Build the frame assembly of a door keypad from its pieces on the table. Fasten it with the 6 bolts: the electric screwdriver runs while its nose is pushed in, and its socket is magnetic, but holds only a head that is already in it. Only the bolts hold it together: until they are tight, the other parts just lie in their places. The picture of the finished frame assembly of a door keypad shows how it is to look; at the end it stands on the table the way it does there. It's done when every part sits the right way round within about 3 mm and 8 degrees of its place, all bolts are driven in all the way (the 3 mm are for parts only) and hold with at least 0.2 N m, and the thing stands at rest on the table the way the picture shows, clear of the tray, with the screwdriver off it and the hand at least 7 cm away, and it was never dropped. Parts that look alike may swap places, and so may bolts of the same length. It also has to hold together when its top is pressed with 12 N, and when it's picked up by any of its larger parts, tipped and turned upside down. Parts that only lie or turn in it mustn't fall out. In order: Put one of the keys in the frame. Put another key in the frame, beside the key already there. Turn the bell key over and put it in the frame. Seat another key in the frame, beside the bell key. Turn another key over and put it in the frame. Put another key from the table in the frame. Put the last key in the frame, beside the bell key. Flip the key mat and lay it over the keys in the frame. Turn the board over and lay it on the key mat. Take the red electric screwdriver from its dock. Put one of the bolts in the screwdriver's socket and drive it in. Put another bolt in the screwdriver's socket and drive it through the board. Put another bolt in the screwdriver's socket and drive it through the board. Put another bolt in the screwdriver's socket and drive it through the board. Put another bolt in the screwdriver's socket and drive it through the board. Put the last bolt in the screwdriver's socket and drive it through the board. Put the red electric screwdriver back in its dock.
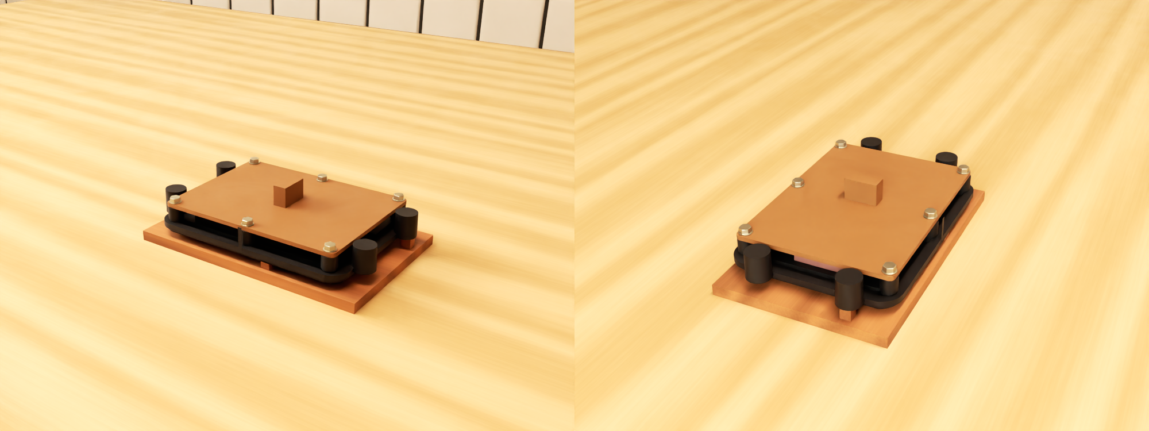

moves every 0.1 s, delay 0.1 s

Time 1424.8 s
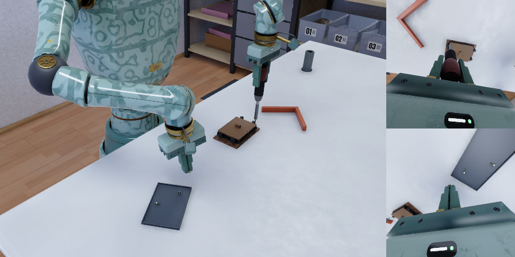C534 R499656438514599508418516444001e420588437 L552626503499600500433499425034e566554572

R528497540500469484500
R527497541499469483500
R525498541498469482500
R525498541496470482500
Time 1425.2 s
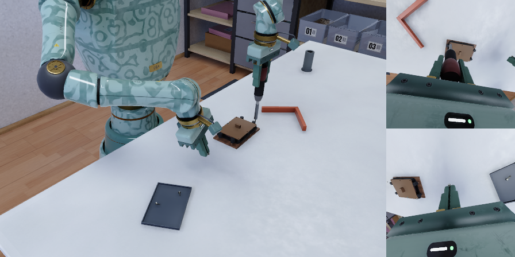C534 R511655455529594519457530415001e423592439 L552626503499600500433499425034e565554572

R526499541495471481500
R527498541494472480500
R527498542493473479500
R527497542492474479500
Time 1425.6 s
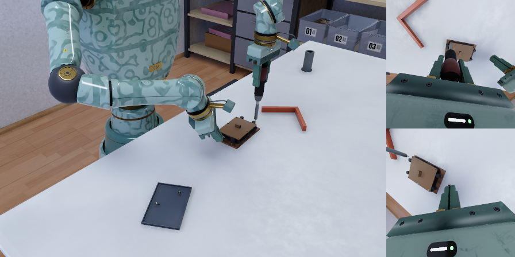C534 R520655470542587527500530405001e428597443 L552626503499600500433499425034e565554572

R527496540492475479500
R526499537492479481500
R526503534493484484500
R525508527495490490500
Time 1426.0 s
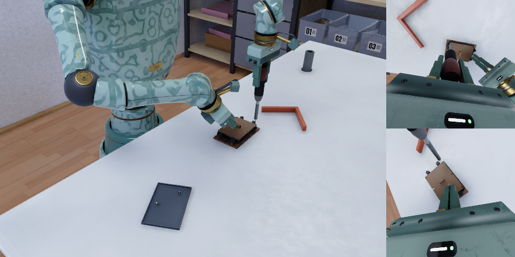C534 R533654489555575537546509412001e435602448 L552626503499600500433499425034e565554572

R523511520498495495500
R518512514499499498500
R513512509
R507509505
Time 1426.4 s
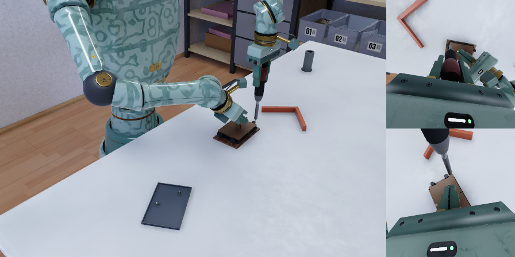C534 R542657498559571540556501417001e443605455 L552626503499600500433499425034e565554572

R503505502
R501502500
hold
hold
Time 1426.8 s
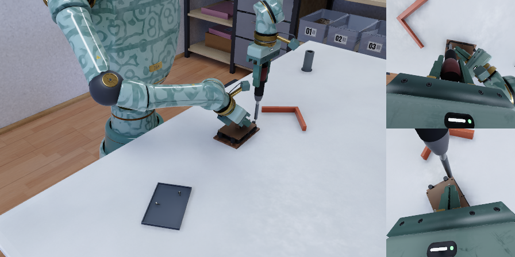C534 R545661500559571539555500417001e446607458 L552626503499600500433499425034e565554572

hold
hold
hold
hold
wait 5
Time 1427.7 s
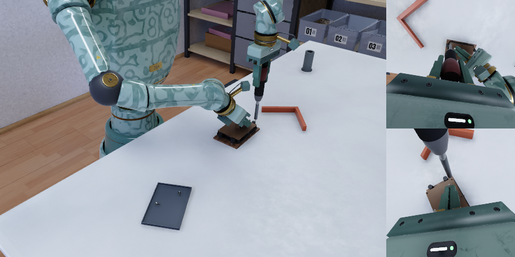C534 R545661500559571539555500417001e446607458 L552626503499600500433499425034e566554572

hold
hold
hold
hold
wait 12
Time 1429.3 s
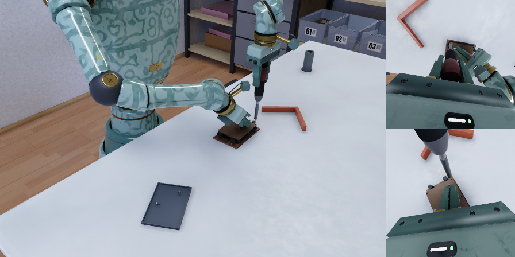C534 R545661500559571539555500417001e446607458 L552626503499600500433499425034e566554572

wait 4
R499500501
R499501501
R499502500
R500502500
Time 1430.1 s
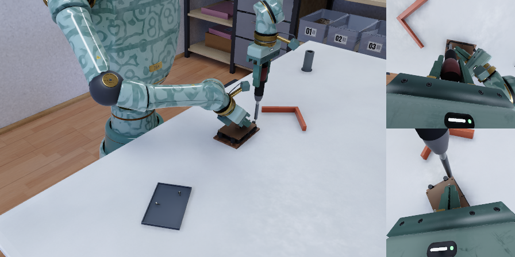C534 R545661500559571539555500417001e446607458 L552626503499600500433499425034e566554572

R500502500
R500502501
hold
hold
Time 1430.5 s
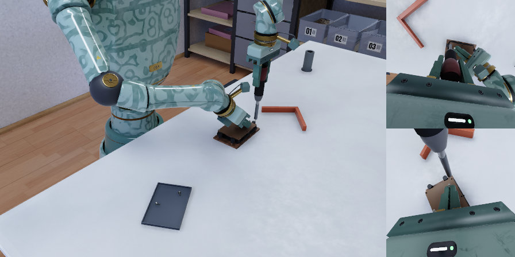C534 R545662500559570539555500417001e446607458 L552626503499600500433499425034e565554572

hold
hold
hold
hold
hold
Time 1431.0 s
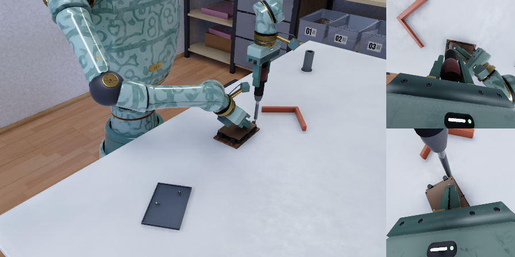C534 R545662500559570539555500417001e446607458 L552626503499600500433499425034e565554572

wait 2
R499501501 L500500500
L500501500
L499502500
L499503501
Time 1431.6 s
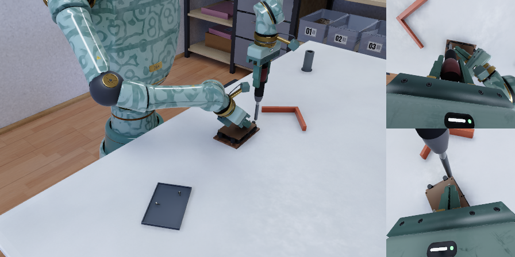C534 R545662500559570539555500417001e446607458 L552627503499600500433499425034e565554572

L499504501
L500503501
L500502500
L500502500
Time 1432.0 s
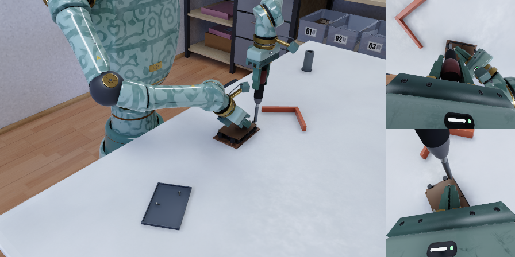C534 R545662500559570539555500417001e446607458 L552629503499600500433499425034e565555572

L499502501
L499502501
L500499500
hold
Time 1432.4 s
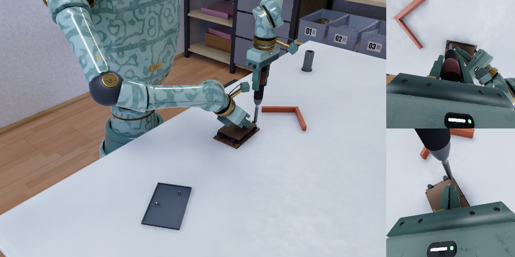C534 R545662500559570539555500417001e446607458 L552629503499600500433499425034e565556572

L500499500
hold
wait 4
L500499500
hold
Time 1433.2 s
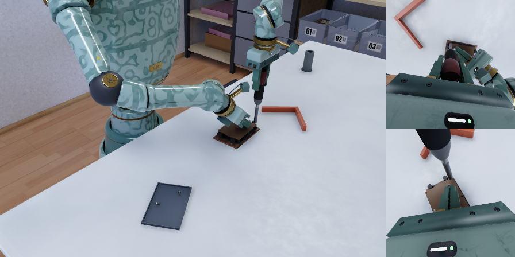C534 R545662500559570539555500417001e446607458 L552629503499600500433499425034e565556572

L500500500
L500500501
hold
L499500501
hold
L498499500
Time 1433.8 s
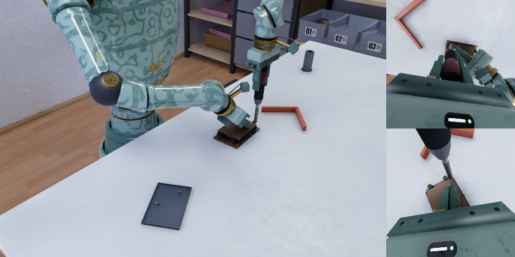C534 R545662500559570539555500417001e446607458 L552629503499600500433499425034e566556572

hold
L499500499
L500500499
L501499499
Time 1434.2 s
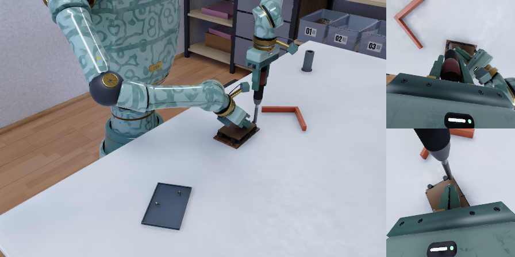C534 R545662500559570539555500417001e446607458 L551629503499600500433500425034e565556572

L501499500
L501499501
L500500501
hold
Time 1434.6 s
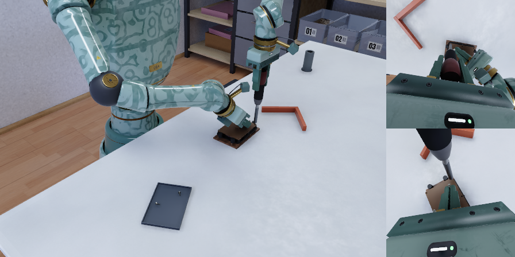C534 R545662500559570539555500417001e446607458 L552629503499600500433499425034e565556572

L499499501
hold
hold
hold
hold
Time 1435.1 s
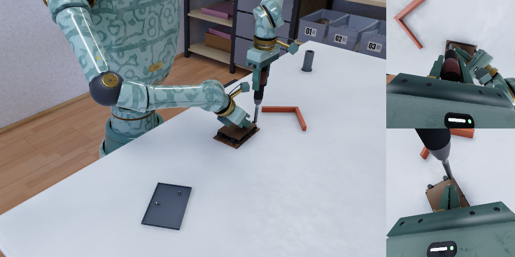C534 R545662500559570539555500417001e446607458 L552629503499600500433499425034e565556572

hold
Le500505501
hold
L500500499
